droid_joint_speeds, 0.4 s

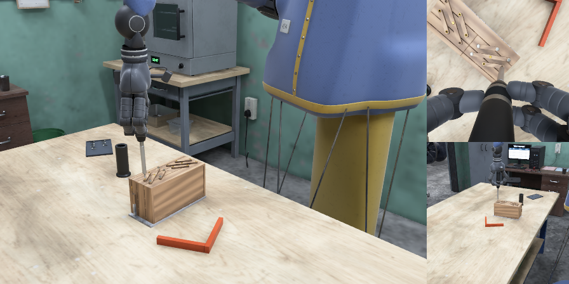R joints 113 3 -113 96 -69 21 119, 710 156 245, 0 -3 -100, 45 89 -3, 16, tips 0 -24 159, 15 18 158, -15 11 160. Torso joints 694. Base. Camera 939 1100 593, -39 -85 -37, -91 41 0

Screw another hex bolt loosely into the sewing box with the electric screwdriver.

[-0.01, 0.00, -0.01, 0.00, 0.01, -0.02, 0.00, 0.99, 0.000, 0.000, 0.000, 0.000, 0.000, 0.000, 0.000, 0.000, 0.000, 0.000, 0.000, 0.000, 0.000]
